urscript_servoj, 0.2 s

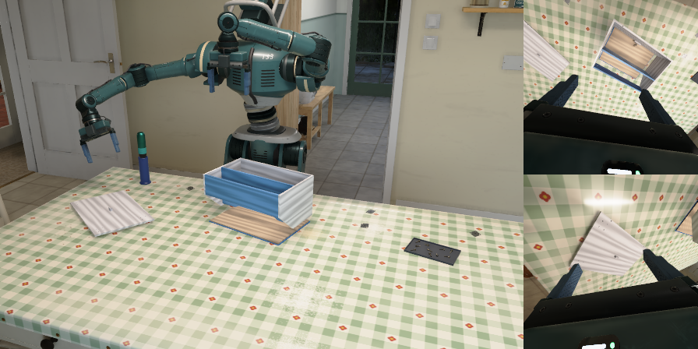R joints 41 77 -52 73 113 -68 -29, 455 -490 170, 24 44 -87, -28 89 37, 110. L joints 109 16 -82 77 -75 107 -116, 478 49 457, 0 0 -100, 0 100 0, 110. Torso joints 456. Base. Camera 1878 649 757, -88 -31 -36, -33 94 0
servoj([0.7211, 1.3419, -0.9035, 1.2749, 1.9756, -1.1933, -0.5047]) # right
rq_move(0) # right
servoj([1.9044, 0.2879, -1.4283, 1.3389, -1.3028, 1.8679, -2.0259]) # left
rq_move(0) # left
set_torso([0.456])
set_base([0.000, 0.000, 0.0000])

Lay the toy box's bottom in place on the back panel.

servoj([0.8869, 1.1829, -1.1178, 1.1553, 1.9439, -1.1330, -0.6664]) # right
servoj([1.9083, 0.2871, -1.4260, 1.3356, -1.3002, 1.8714, -2.0268]) # left
set_torso([0.454])
set_base([0.000, 0.000, 0.0001])
